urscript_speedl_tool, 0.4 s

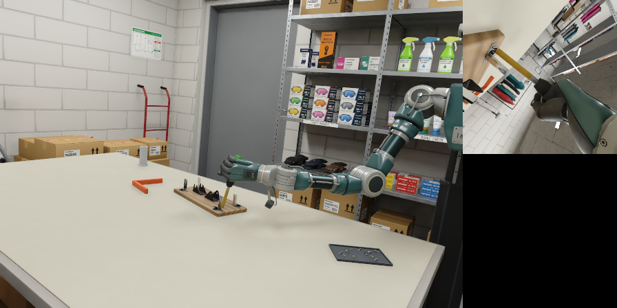R -9 257 1193, -67 -14 73, -74 4 -67, 0, tips 35 64 103, 20 38 68, 5 37 68, -9 33 63, -22 31 60. Base. Camera 420, 2 18 98, 100 -9 0

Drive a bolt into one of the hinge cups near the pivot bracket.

speedl(in_tool([0.005, 0.004, 0.012, -0.01, 0.08, -0.03]), a=5)
rq_move(255)
set_thumb([0.000, 0.000, 0.000])
set_index([0.000, 0.000, 0.000])
set_middle([0.000, 0.000, 0.000])
set_ring([0.000, 0.000, 0.000])
set_little([0.000, 0.000, 0.000])
set_base([0.000, 0.000, 0.000])
